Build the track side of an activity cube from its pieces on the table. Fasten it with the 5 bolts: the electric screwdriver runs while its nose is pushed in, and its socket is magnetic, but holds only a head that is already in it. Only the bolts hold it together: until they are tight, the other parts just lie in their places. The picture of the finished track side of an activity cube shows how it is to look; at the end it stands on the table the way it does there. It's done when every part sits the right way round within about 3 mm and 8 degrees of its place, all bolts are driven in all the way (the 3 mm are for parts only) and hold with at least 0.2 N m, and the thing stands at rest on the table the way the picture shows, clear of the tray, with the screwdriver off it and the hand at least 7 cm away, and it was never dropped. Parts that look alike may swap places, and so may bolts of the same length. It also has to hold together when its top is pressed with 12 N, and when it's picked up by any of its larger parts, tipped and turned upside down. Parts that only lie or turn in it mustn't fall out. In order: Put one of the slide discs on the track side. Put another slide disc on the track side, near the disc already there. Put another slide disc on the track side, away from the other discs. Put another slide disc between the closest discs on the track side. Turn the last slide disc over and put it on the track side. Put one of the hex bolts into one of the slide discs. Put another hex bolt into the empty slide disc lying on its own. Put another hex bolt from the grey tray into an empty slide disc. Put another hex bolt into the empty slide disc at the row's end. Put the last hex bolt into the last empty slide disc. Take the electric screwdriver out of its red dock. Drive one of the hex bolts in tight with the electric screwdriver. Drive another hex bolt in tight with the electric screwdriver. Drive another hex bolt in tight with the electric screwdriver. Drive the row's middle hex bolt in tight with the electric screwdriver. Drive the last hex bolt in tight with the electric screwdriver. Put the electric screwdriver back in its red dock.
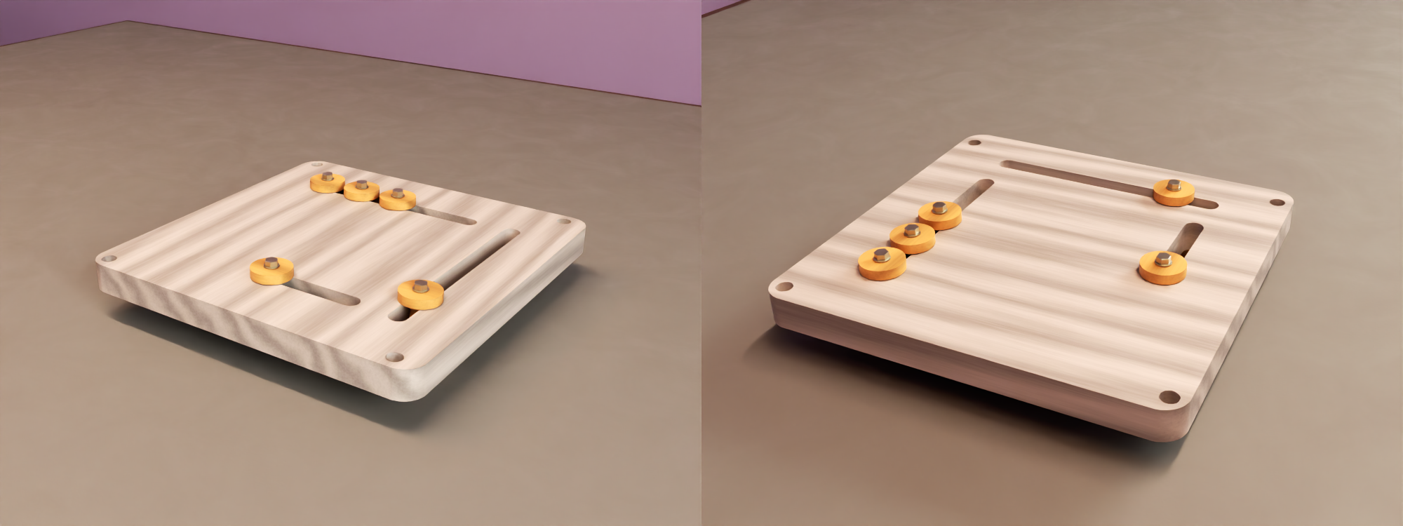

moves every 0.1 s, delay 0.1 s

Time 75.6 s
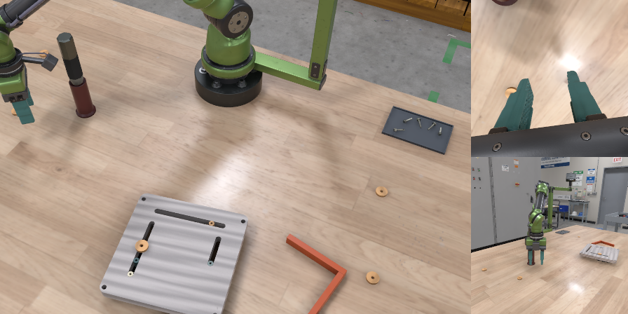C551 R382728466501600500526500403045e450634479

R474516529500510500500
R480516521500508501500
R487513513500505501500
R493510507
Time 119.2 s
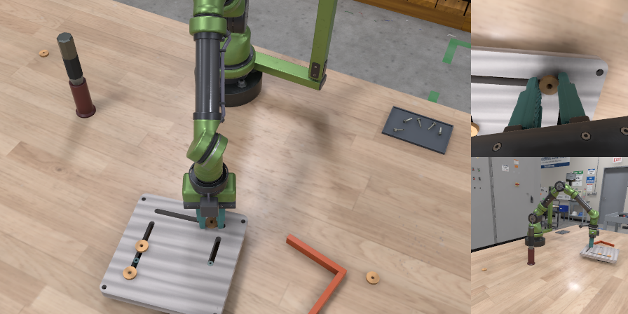C551 R490733397501600500600499502024e491629459

hold
hold
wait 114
R500499499
R501496499
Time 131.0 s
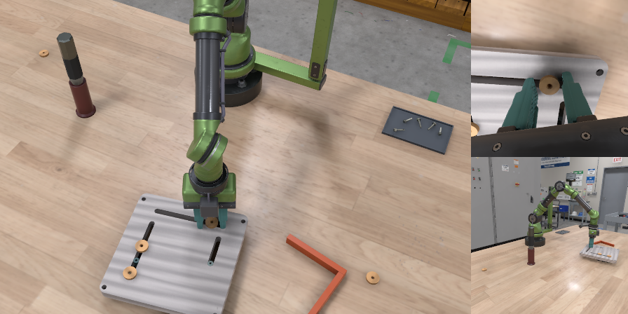C551 R490733397501600500600499502033e491629459

R506491498500499500505
R513486497
R522485494500498500504
R532486491500496500500
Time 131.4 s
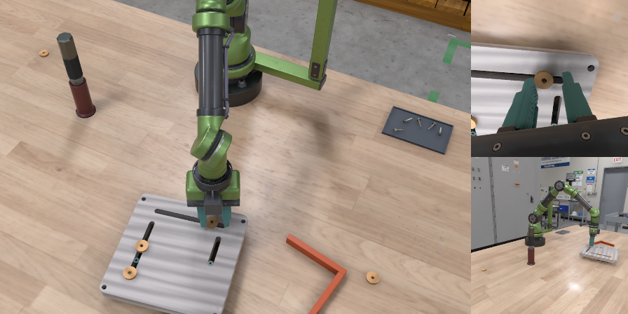C551 R493730396501600500600499503033e492628460

R539488488500495500500
R544492486500495500500
R547496484500495500500
R548499483500494500503
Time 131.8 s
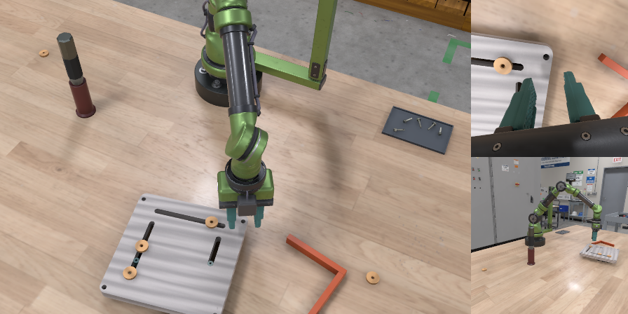C551 R509725391501600500600499509037e498629458

R547502483500494500505
R546503484499494500500
R546504484499494500500
R546505483500495500500
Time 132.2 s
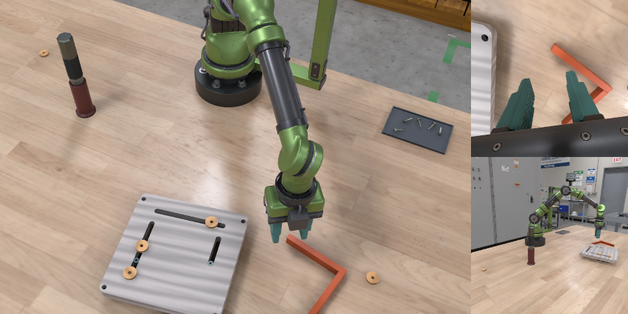C551 R529725384500600500598500518042e507636452

R546507483500495500500
R546509484499494500500
R544512486499494500500
R542515487500495499500
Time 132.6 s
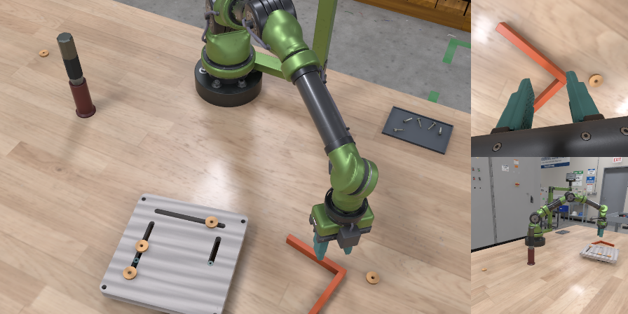C551 R549728378500600500597500526042e518649445

R536517489500496499500
R528518491499497500500
R519515494499498500500
R511511496
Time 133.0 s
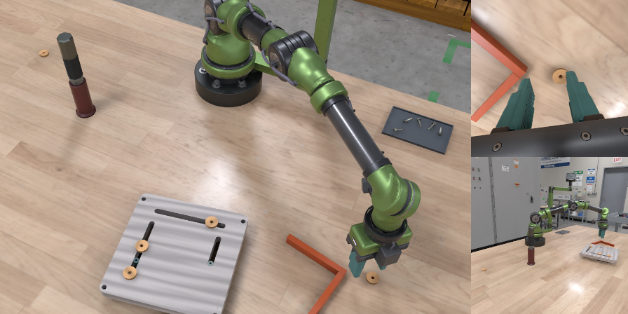C551 R565735373500600501595500532042e528666440

R505506498
hold
hold
R500500500
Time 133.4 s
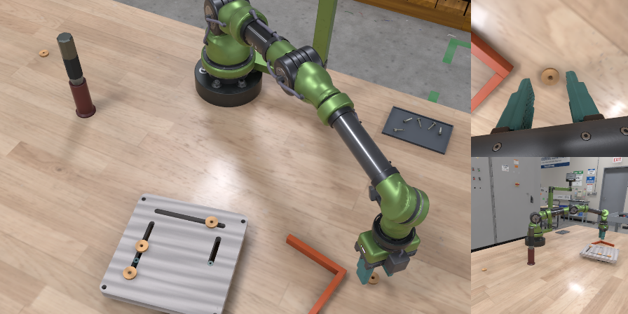C551 R568738372500600500595500533042e531672440

hold
hold
hold
R500500500500499500500
hold
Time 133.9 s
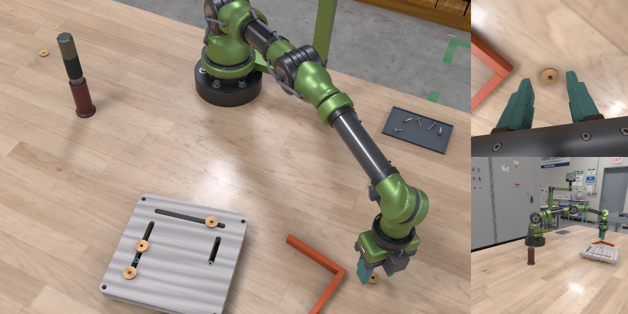C551 R568738372500600500595500533042e530671440

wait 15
R500501500500500500495
R500503500
R500507501500500500492
R501510501
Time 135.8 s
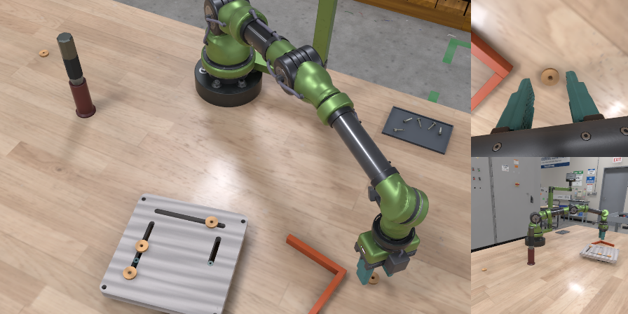C551 R568738372500600500594500533042e531672440

R501511500
R500509500
R500505500
R500502500
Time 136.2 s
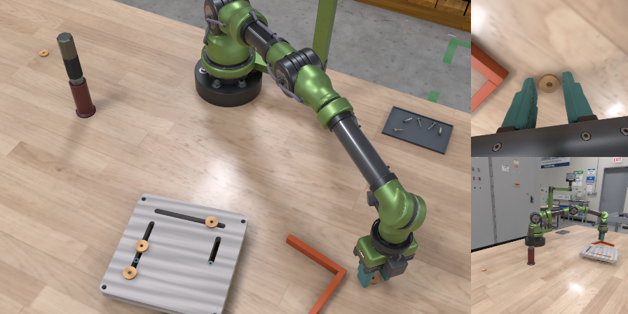C551 R568743373500600500594500533034e531673439

hold
hold
R500500500500500500487
hold
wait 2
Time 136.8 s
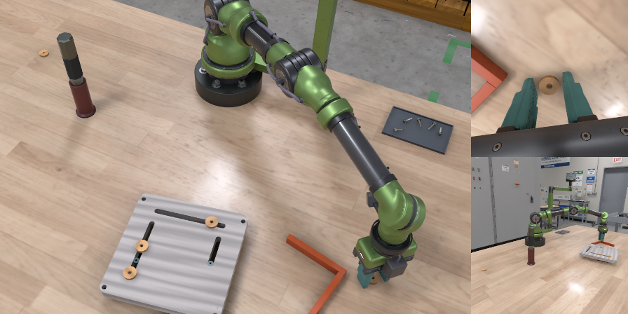C551 R568743373500600500594500533034e531673439

hold
hold
hold
R500500500500500500496
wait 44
R499496500
R497492500500501500500
R490485501500502500500
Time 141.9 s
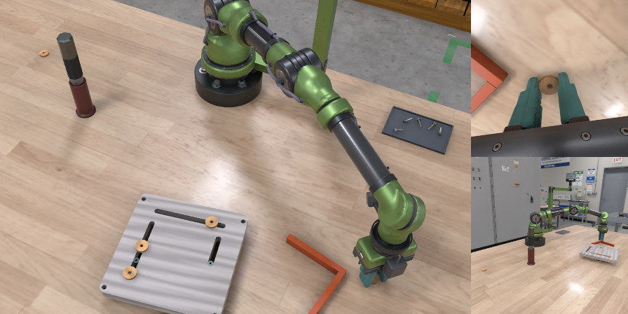C551 R568743373500600500594500533024e531673439

R483480501500503500500
R474477502500504500500
R465477503500505500500
R457479503500506500500
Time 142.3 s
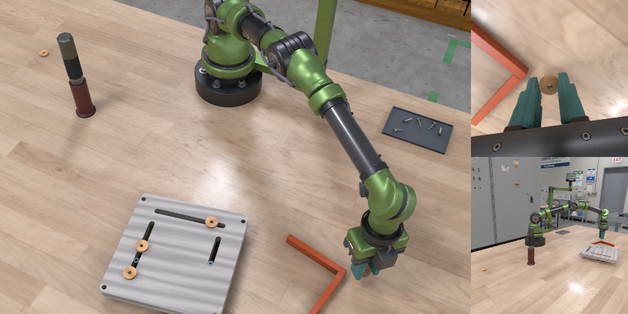C551 R561735373500600500596500529024e526662441

R453483503501507500500
R450487503501507500500
R449489503500507500500
R450490503500508501500e472481507
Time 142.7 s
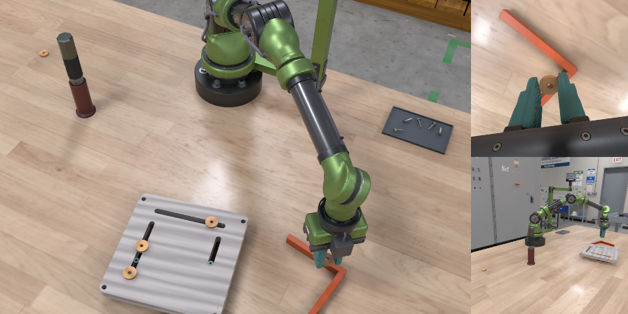C551 R541727374501600500598500520024e514648444

R450492503501508501500
R450494502501507500500
R450495502500507500500
R449497502500508500500
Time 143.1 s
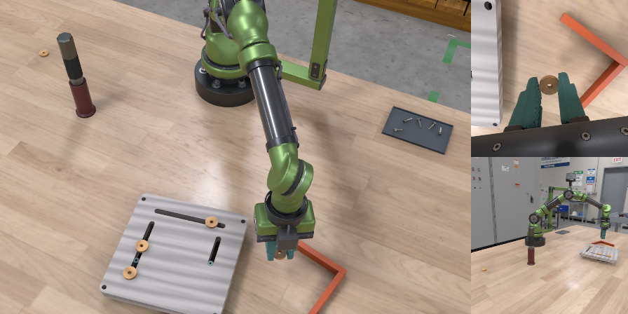C551 R520724375500600500600500509024e503641446

R450497501500508500500
R450498500500507500500
R449499500500507501500
R449501501500508501500
